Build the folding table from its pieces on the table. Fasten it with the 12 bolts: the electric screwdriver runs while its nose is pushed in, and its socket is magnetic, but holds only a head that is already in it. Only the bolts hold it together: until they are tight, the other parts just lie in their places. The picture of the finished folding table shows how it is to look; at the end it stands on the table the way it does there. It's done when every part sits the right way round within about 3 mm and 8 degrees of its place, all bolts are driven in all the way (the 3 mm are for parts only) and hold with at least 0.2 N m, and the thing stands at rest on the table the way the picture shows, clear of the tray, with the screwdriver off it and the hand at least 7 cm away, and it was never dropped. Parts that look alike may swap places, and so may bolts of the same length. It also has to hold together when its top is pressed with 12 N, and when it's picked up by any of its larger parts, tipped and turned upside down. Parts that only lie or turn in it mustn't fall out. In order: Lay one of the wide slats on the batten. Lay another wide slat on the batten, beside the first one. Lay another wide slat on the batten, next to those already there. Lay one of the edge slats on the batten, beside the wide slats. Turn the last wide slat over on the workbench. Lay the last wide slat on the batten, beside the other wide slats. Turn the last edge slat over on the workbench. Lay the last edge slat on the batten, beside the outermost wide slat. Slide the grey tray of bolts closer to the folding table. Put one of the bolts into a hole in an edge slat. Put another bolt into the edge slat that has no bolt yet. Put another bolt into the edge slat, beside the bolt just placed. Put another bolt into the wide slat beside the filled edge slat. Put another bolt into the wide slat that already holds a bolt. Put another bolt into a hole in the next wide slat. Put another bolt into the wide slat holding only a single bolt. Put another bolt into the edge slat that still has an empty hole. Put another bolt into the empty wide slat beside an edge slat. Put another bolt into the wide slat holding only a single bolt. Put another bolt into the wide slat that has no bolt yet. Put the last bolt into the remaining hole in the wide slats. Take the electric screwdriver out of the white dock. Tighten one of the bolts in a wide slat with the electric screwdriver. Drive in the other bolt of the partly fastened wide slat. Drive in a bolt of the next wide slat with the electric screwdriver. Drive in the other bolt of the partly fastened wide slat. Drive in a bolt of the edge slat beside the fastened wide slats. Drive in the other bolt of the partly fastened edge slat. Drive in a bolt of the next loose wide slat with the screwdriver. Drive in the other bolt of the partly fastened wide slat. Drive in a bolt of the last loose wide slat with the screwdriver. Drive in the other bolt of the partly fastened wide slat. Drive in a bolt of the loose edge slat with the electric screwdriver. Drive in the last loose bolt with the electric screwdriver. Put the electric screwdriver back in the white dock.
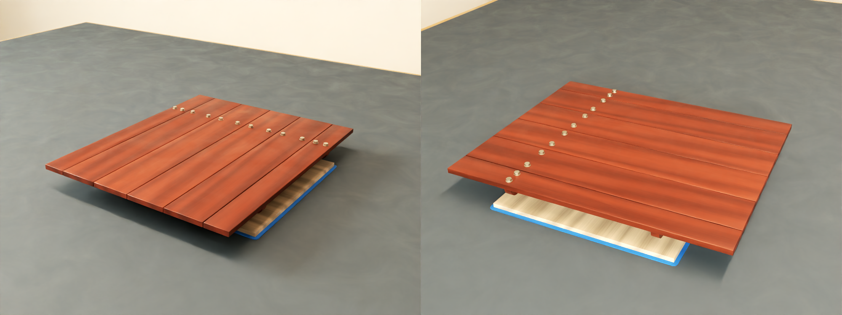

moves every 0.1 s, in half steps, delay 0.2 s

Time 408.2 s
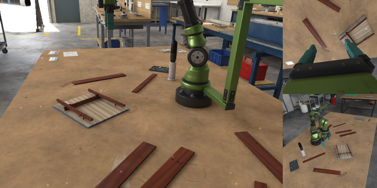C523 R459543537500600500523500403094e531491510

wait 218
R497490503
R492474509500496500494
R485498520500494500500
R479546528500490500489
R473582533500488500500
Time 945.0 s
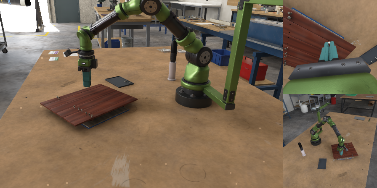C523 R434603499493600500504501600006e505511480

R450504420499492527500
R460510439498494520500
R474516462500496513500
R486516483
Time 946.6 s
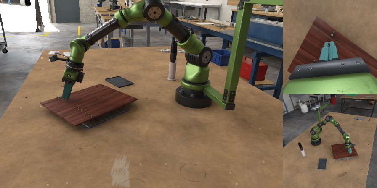C523 R418606476467594498495500600006e506515470

R490504500
R492504499
R496504498
R500504500
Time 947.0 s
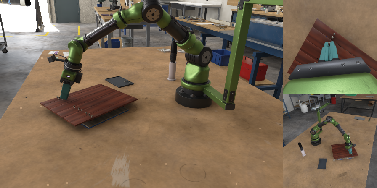C523 R416606476467594498495500600006e505516470

hold
hold
hold
R500502500
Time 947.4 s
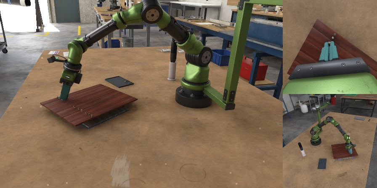C523 R416607475466594498495500600006e504517470

hold
hold
R497504500
R496504498
R494506499
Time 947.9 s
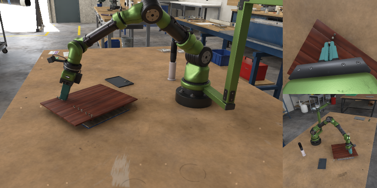C523 R416607475467594498495500600006e504517470

R493506501
hold
hold
R497502500
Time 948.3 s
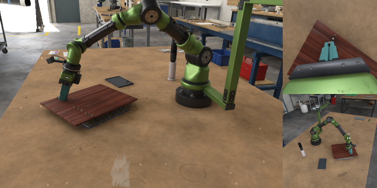C523 R415608475467594498495500600006e504518470

R498502501
R500502500
hold
R503502500
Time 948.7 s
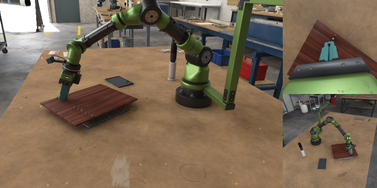C523 R415608475467594498495500600006e504518470

hold
R503502500
hold
hold
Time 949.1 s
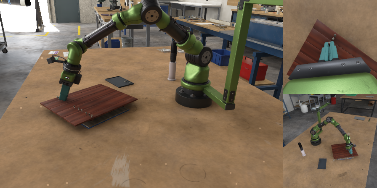C523 R416608475466594498495500600006e504518470

hold
hold
R503502500500500497514
R503502500500500497504
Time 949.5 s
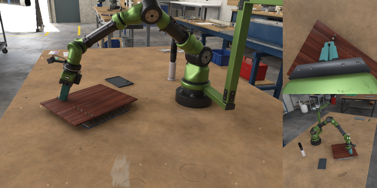C523 R416608475466594498495500600006e504518470

hold
hold
hold
hold
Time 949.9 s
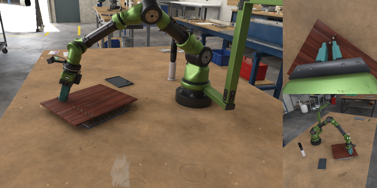C523 R416608475467594498495500600020e504518470

hold
hold
hold
R500496500
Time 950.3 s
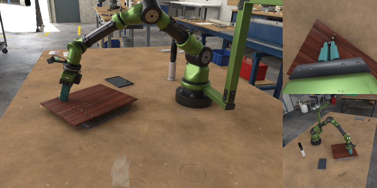C523 R416608475467594498495500600010e504518470

R502490499
R506484501
R510482500
R510484500
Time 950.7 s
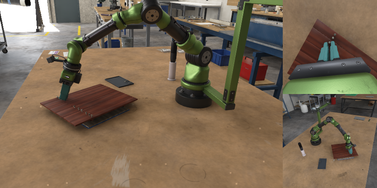C523 R416606475467594498495500600010e504517470

R510490500
R507494499
hold
hold
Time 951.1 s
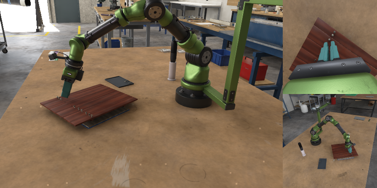C523 R418604475467594498495500600010e507515470

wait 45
R509498511500494500500
R522494526500486497500
R535494549499476496500
R547496573501466494500
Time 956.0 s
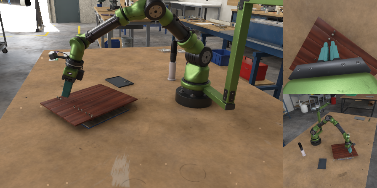C523 R419603476467594498493500600010e507513470

R556498584502460493500
R561496584502458493503
R561496584504456492500
R560498583504454492500
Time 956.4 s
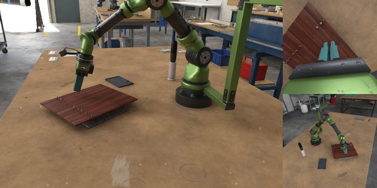C523 R429602490472596491470500596010e510506483

R559500581504454492500
R560502580505452493495
R563504580506450492500
R568502579508448494494
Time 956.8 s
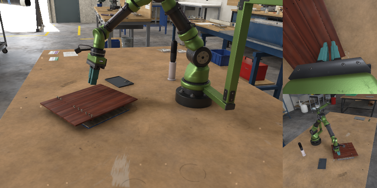C523 R440602506480597486444500583013e513501496

R568504576508444494500e518490544
R568506573511442494500
R569510575511442494500
R569510575510440497495
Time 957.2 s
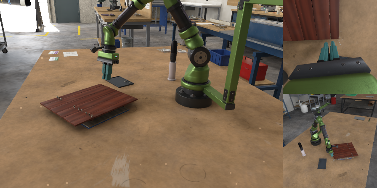C523 R456602525491598485414500551004e517498506

R571516571512438498500
R573522564512436498500
R572526560512436498500
R570528557511440501500
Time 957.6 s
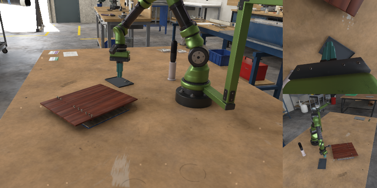C523 R472605541499600491400499509000e521497513

R554530544510452502500
R532530526506470501500
R515522511503486500500
hold
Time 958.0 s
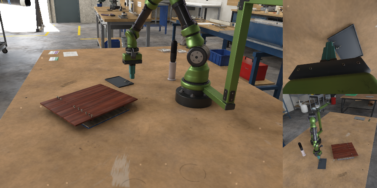C523 R486611553500600499406499466000e525496518

R501500502
hold
hold
hold
hold
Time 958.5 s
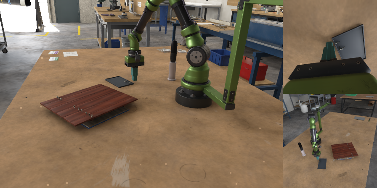C523 R488614554500600500408500461000e524496519

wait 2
R497506500
R494514499
R493514498
R490508498
R489502496
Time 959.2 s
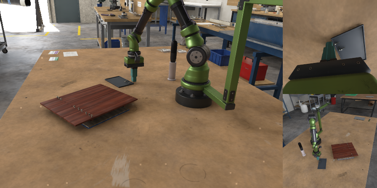C523 R487615554500600500408500461000e523497520

R489500496
R492500496
R492500496
R491500495
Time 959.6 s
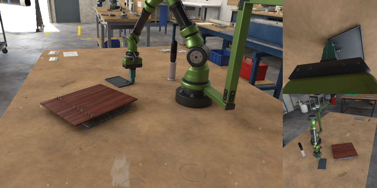C523 R485616553500600500408500461000e521498520

R489502493
R488502495
R487500497
R492496499
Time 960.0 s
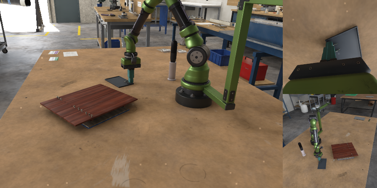C523 R483616552500600500408500461000e521499519

R497488500499500498500
R498484507491500495500
R491484515478500492500
R488488517474500490500
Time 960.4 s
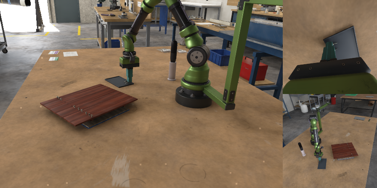C523 R481614552501600499408500460000e520499519

R491492515477500491500
R495496509485500494500
hold
hold
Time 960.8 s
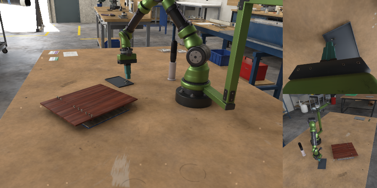C523 R480612555508598482408500461000e517503526

hold
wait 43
R504492505503492500500
R510478512508478504500
R517466520516462510514
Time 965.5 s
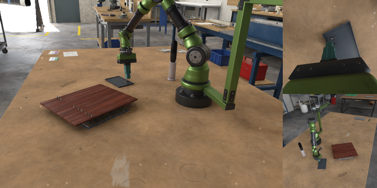C523 R479612556508598481408499461000e517503527

R523460525523446515506
R522460526524436519507
R515464524521432522500
R503470516517430524500
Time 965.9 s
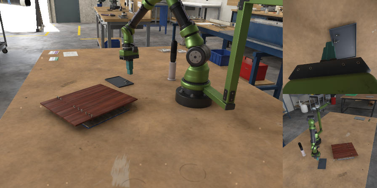C523 R483606560504600494422499438000e524498523

R490478503513430525500
R480486491512432527505e527488486
R470494476507432531500e513492487
R471504467503438532500
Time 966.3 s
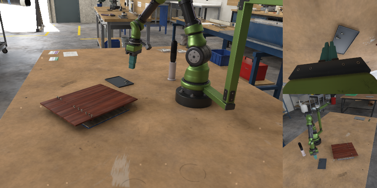C523 R484599563486599505464499407004e536492520

R480514470501450533500
R487520472498458533500
R493524472495462532503
R496530473491466533500
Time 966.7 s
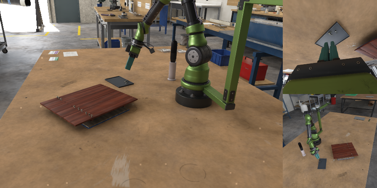C523 R478600557462593496507499400008e539491521

R498534476491470533500
R499534480493476529500
R498534488497484521500e464528532
R499526496498492510500
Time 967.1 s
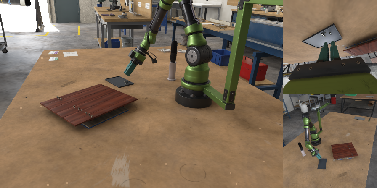C523 R477606551444580480532499405011e536495529

R500512497
hold
hold
hold
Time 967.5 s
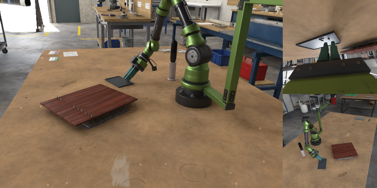C523 R477611550438574474539500408011e531499534

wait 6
R498502501
R498508501e487506500
R498514501
R500514500e483510501
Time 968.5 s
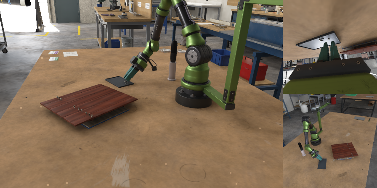C523 R477611550438574474539500408011e531499534

R500510500
R502508499e486506499
R500508500
hold
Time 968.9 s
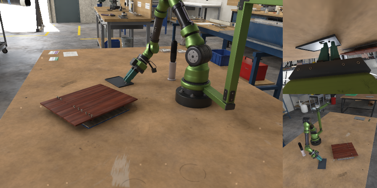C523 R477614550438574474539500408011e527501534

hold
R500502500501500502489
hold
hold
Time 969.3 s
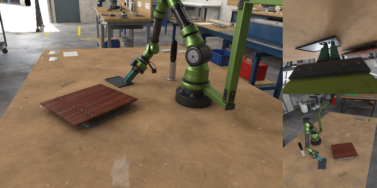C523 R477615550438574474539500408011e526502534

hold
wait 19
R497492497500498497500
R491470492503490495500e501482466
R477456478507474489500
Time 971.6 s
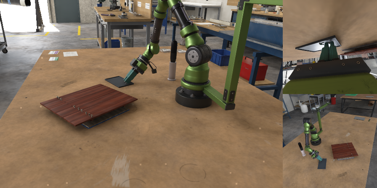C523 R477615550438574474539500408006e526502535

R459462453510452481500
R446472438517436476500
R444478432524430475500
R443482430526430478500
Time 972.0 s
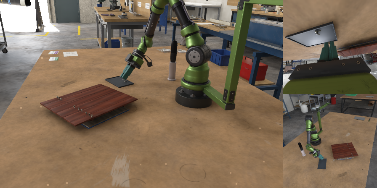C523 R472608544450580466557500418006e525498526

R444486429527432483500
R446492428530432486500
R448496427532432492500
R448500424530432496500
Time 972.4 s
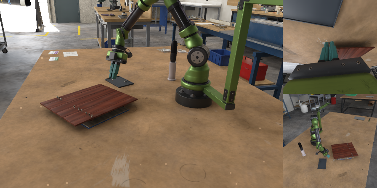C523 R460603529484592466590500457006e518499516

R447500422531434500500e469518437
R447498422531438503500
R448494421529440507500
R448494418526440510500
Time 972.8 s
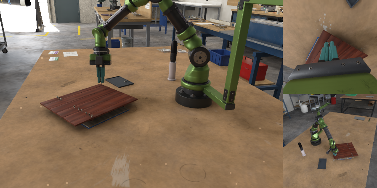C523 R448603513501599485600500507006e510503504

R447498414526440512500
R449502410524442514500
R452504407521444516500
R454502409518446519500
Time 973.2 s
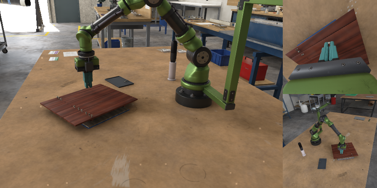C523 R437602495496600506586500551006e507506491

R456502415517448520500
R461506431512456518500
R473514455507470512500
R485516476502484506500
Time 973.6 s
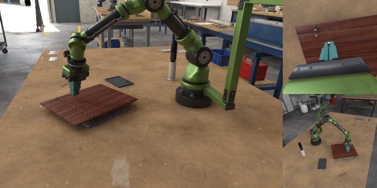C523 R428603478481597515562500578006e506510480

R495510491500494503500
hold
hold
hold
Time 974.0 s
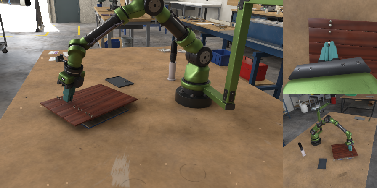C523 R423605469471594515546500589006e505512478

hold
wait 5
R498504501
R494506502
R494508502
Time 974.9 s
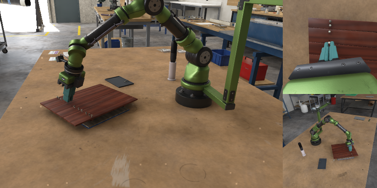C523 R423605469471594515546500589006e505512478

R494508502
R497506503
R498504501
R498504501
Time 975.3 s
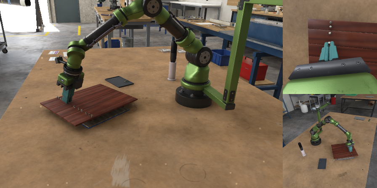C523 R421607469471594515546500589006e504514478

hold
hold
hold
hold
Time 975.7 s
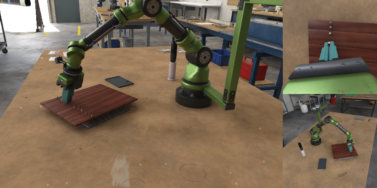C523 R421607469471594515546500589006e503514478

hold
R498504504
R495504504
R494506505
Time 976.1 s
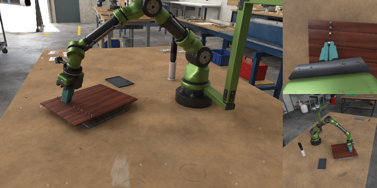C523 R421607469470594515546500589006e503514478

R494506505
R495504504
R495502504
R497502503
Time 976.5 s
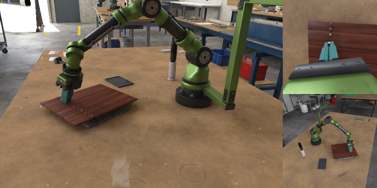C523 R420608470471594515546500589006e503514478

hold
R501504502
hold
R502504499
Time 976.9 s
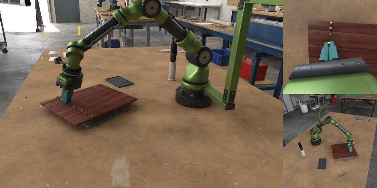C523 R420608470471594515546500589006e503514478

R503502497
hold
hold
hold
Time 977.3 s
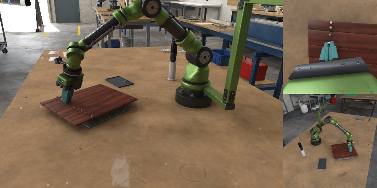C523 R421608470470594515546500589006e503514478

hold
hold
R502502499499500498514
R502502499499500498504
